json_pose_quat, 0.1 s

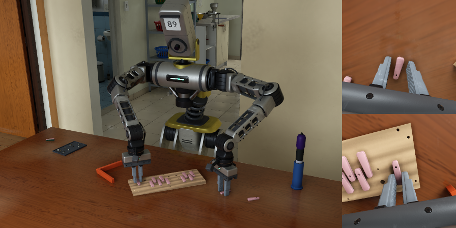R 521 13 30, -1 0 -100, 70 -72 -1, 12. L 429 360 13, -1 0 -100, -57 -82 1, 30. Base. Camera 1757 828 829, -84 -44 -33, -46 89 -2
{"right": {"position": [0.521, 0.013, 0.030], "rotation": [0.003, -0.927, -0.375, 0.002], "gripper": 0.012}, "left": {"position": [0.429, 0.360, 0.013], "rotation": [0.003, 0.955, -0.297, -0.003], "gripper": 0.030}, "base": [0.000, 0.000, 0.000]}

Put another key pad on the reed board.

{"right": {"position": [0.521, 0.013, 0.026], "rotation": [0.003, -0.927, -0.375, 0.001], "gripper": 0.010}, "left": {"position": [0.429, 0.360, 0.012], "rotation": [0.003, 0.955, -0.298, -0.002]}}
